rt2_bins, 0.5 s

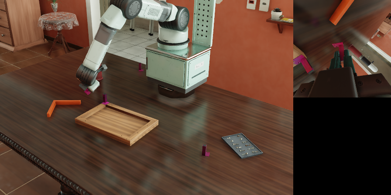R 394 -227 95, -50 -60 -63, 25 -79 56, 12. Camera 1365 983 815, -67 -58 -46, -65 76 0

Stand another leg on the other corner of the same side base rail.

0 152 144 128 155 149 192 255
